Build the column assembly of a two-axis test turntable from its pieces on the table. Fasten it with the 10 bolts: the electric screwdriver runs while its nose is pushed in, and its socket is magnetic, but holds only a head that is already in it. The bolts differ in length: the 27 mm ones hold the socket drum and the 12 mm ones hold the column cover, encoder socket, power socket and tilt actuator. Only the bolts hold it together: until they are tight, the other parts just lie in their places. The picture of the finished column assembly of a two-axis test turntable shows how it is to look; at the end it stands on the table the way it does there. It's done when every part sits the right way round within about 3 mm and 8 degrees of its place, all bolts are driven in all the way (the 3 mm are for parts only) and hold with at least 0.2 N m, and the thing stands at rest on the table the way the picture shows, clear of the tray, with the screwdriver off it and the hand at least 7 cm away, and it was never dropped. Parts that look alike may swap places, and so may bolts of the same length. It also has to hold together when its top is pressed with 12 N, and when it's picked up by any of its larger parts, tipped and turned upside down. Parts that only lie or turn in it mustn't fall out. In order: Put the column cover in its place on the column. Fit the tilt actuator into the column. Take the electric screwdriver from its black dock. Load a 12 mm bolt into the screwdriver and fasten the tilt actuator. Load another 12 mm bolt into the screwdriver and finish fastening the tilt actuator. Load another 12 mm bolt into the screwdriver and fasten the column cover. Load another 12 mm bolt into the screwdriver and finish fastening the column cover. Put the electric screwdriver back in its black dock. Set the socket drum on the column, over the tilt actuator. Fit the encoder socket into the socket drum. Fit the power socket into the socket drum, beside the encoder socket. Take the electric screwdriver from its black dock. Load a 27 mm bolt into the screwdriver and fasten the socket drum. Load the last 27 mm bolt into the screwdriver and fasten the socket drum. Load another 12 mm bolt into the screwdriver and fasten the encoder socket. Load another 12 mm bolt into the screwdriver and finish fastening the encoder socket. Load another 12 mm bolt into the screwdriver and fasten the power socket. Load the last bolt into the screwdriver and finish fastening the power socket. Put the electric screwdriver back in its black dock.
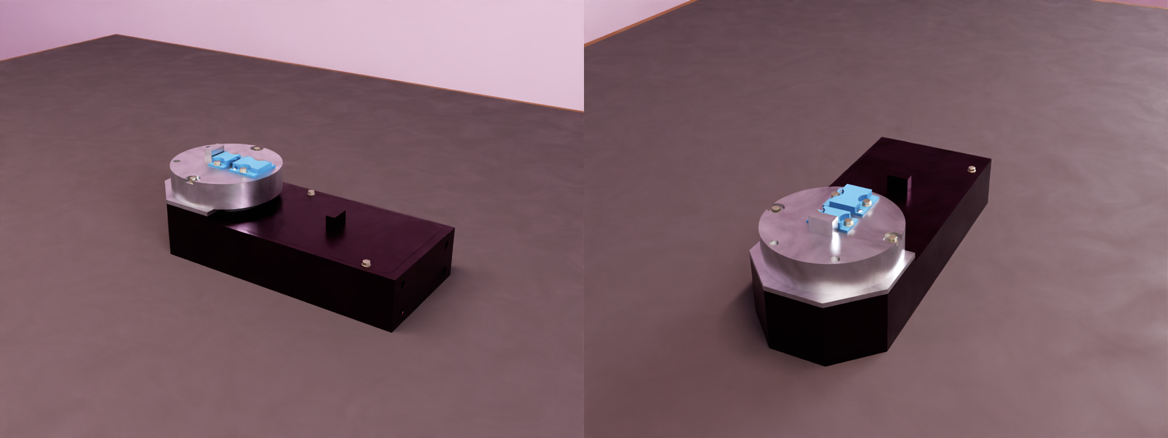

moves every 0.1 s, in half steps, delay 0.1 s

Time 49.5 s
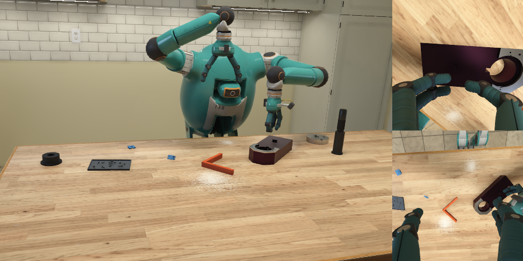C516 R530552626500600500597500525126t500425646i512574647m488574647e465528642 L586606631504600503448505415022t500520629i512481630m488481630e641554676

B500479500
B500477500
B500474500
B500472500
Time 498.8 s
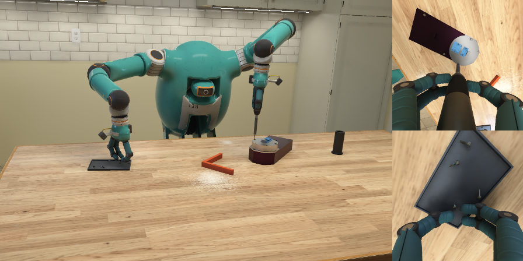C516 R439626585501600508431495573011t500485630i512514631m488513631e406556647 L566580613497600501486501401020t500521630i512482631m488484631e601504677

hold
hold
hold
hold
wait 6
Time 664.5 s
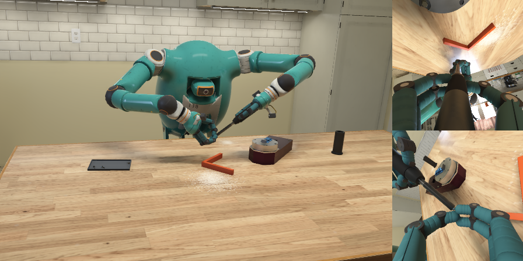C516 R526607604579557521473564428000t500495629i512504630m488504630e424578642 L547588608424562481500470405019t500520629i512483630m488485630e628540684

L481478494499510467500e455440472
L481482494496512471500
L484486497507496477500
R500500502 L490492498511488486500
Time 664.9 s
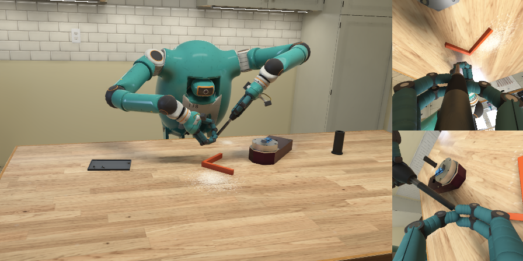C516 R526607604579557521473564428000t500495629i512505630m488504630e425578642 L543584607440579485490474404019t500520629i512483630m488485630e619527678

L494496499504496493500
L500498500498504498500
L504496501i500514492
L506492501
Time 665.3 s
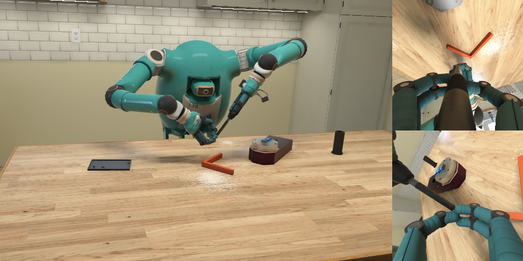C516 R526607604579557521473564428000t500495629i512505630m488504630e424578642 L542583607446583486492478403019t500520629i512483631m488485630e615524676

L507488504
L509484504
L514480503
L514480503
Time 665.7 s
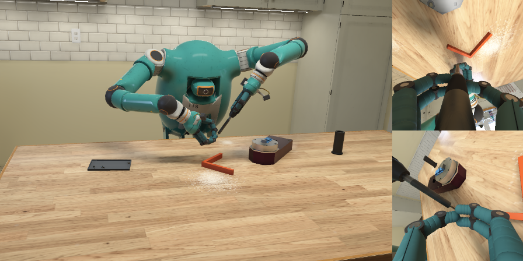C516 R526607604579557521473564428000t500495629i512504630m488504630e424578642 L543581608446583486492478403019t500520629i512483630m488485630e616523677

L508488502
hold
hold
hold
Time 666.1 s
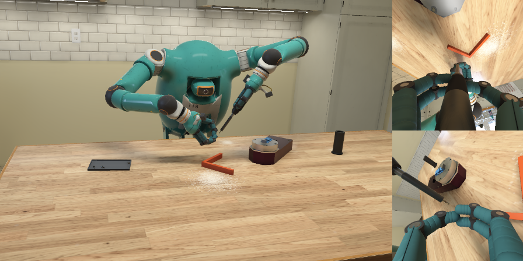C516 R526607604579557521473564428000t500495629i512504630m488504630e424578642 L545579608446583486491478403019t500520629i512483630m488485630e617522678

R500500500
hold
hold
hold
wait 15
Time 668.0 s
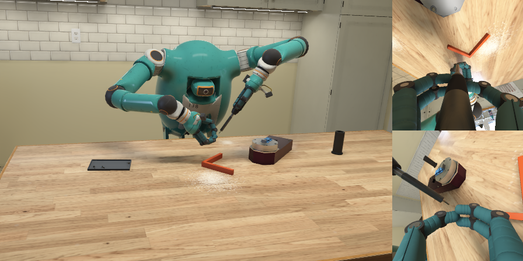C516 R526607604579557521473564428000t500495629i512504630m488504630e424578642 L545579608446583486491478403019t500520629i512483630m488485630e617522678

hold
hold
hold
hold
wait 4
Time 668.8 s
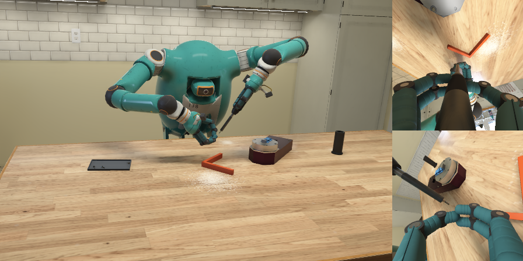C516 R526607604579557521473564428000t500495629i512504630m488504630e424578642 L545579608446583486491478403019t500520629i512483630m488485630e617522678

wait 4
R496496499t500500499i500501500m500500499 L504496501500500498500
R488492497t500496500i500504500m500504500 L512490503501500496500
R473488492496498501500t500492501i500508501m500508501 L528482502503500486500
R457484489489494502500t500491501i500508501m500509501 L547478502508500471500
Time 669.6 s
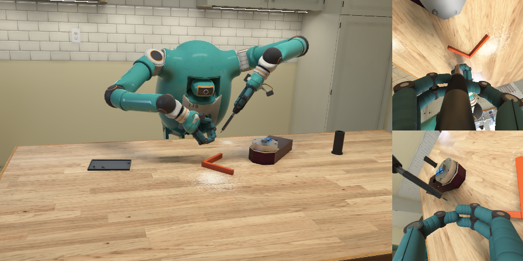C516 R525606604579557521473564428000t500493628i512506630m488506630e424578642 L547577608448585487491479403019t500520629i512483630m488485630e617522679

R438488483475484503500t500494501 L561478501511500457500
R425498476460474506500i500503500m500503500 L573482501513500450500
R416508472449464509500 L578486500513500448500
R412512471444456513500e470472508 L569494501513500450500
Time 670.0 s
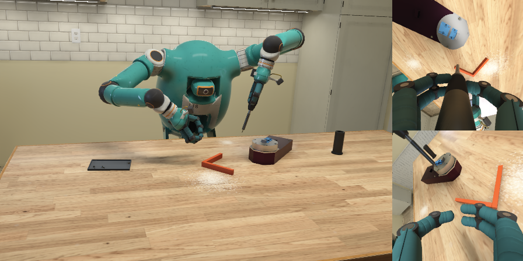C516 R510604599574565518483544412010t500486630i512513631m488513631e418574644 L562574608478597494486491401019t500520629i512483630m488485630e612514678

R412514471444452513500 L551504501510500461500e464482488
R411514469444450513500 L531514500507500477500
R411516469446448515500 L514522501503500488500
R413514469450446516500 L505526503
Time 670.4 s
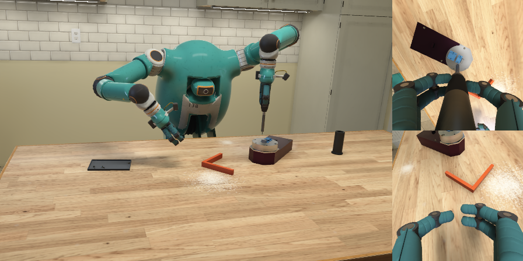C516 R490608592562577512516502401010t500485630i512513631m488513631e411569646 L572576609502600501485501401019t500520629i512483630m488485630e605510675

R411512469451442518500 L502522502
R408516470453440519500 L500516500
R408516470457440519500
R408518470459438520500 L500500500
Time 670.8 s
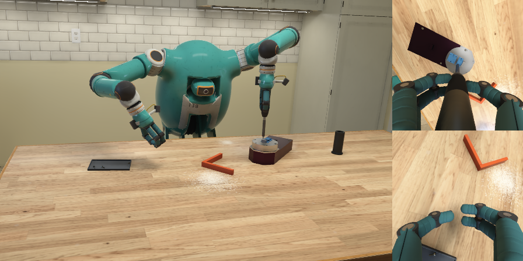C516 R469611585547588506558474423010t500485630i512513631m488513631e407565648 L573580609503600501485501401019t500520629i512483630m488485630e605512675

R411516469462436523500
R411516469466434525500e491480502
R413514469468434524500
R413512469470434524500
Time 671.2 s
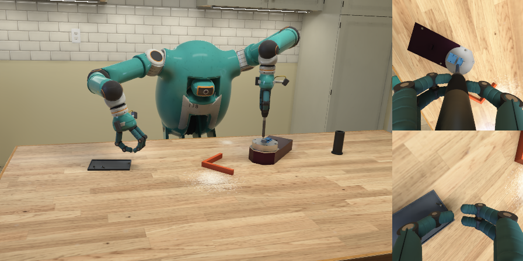C516 R449615578530595499590471468010t500485630i512513631m488513631e405562649 L573580609503600501485501401019t500520629i512483630m488485630e605512675

R414512471474434527500
R418516472480436526500
R433518478485448523500
R454524484488462516500
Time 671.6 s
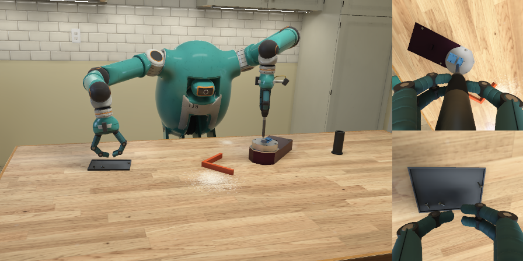C516 R430619572514599493597487518010t500485630i512513631m488513631e404560649 L573580609503600501485501401019t500520629i512483630m488485630e605512675

R473528492494478509500
R491530496497492505500
R498526500
R500518500500500500500 Lt500487494
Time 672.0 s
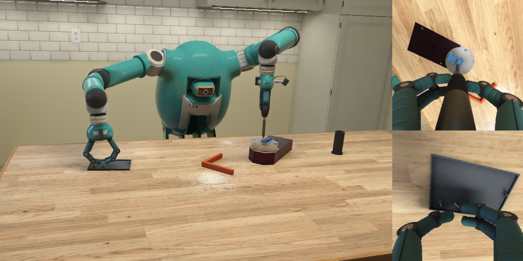C516 R425625570509599490594495532010t500485630i512513631m488513631e405562649 L573580609503600501485501401019t500520629i512483630m488485630e605512675

R500510500
hold
Lt500487493
hold
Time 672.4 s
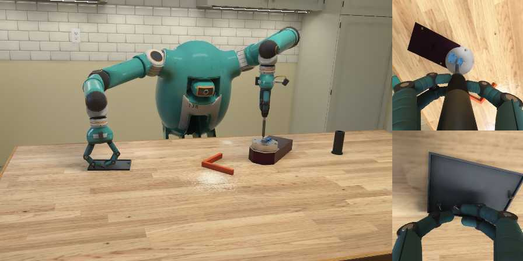C516 R425627570509599490594494532010t500485630i512513631m488513631e405563649 L573580609503600501485501401019t500520629i512483630m488485630e605512675

hold
hold
hold
hold
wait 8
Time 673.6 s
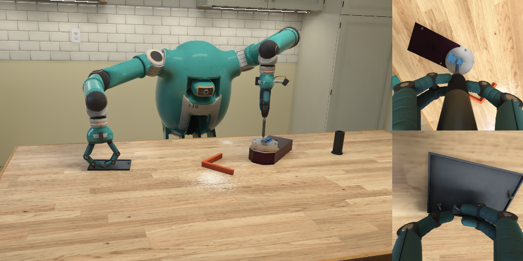C516 R425627570509599490594494532010t500485630i512513631m488513631e405563649 L573580609503600501485501401019t500520629i512483630m488485630e605512675

hold
hold
hold
hold
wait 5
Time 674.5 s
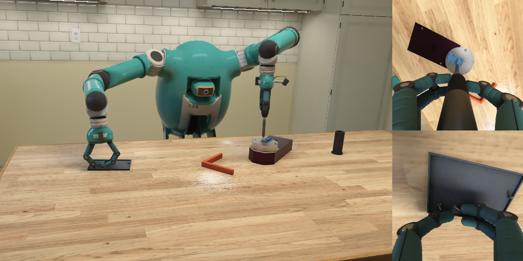C516 R425627570509599490594494532010t500485630i512513631m488513631e405563649 L573580609503600501485501401019t500520629i512483630m488485630e605512675

hold
hold
hold
hold
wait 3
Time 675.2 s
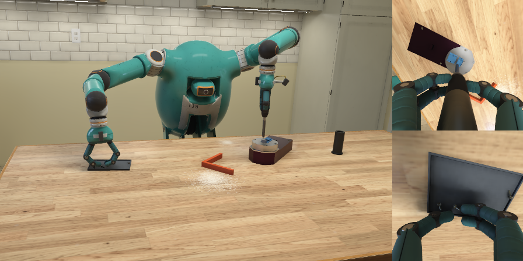C516 R425627570509599490594494532010t500485630i512513631m488513631e405563649 L573580609503600501485501401019t500520629i512483630m488485630e605512675

hold
hold
hold
hold
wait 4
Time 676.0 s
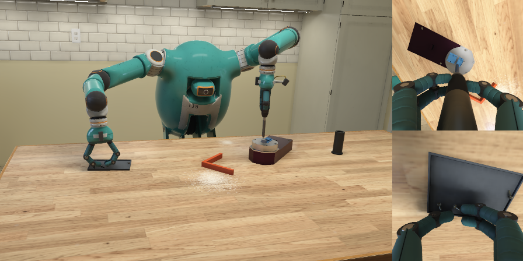C516 R425627570509599490594494532010t500485630i512513631m488513631e405563649 L573580609503600501485501401019t500520629i512483630m488485630e605512675

hold
L498498500
L496498499
L495498497
L497500497
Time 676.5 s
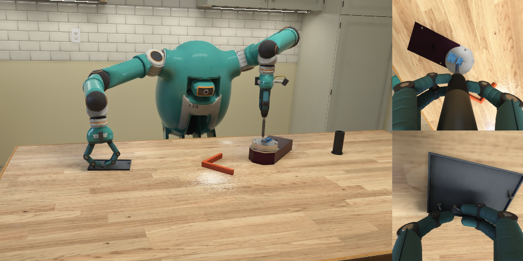C516 R425627570509599490594494532010t500485630i512513631m488513631e405563649 L572580609503600501485501401019t500520629i512483630m488485630e605512674

L498504500
L500506500
L500504500
L500502500
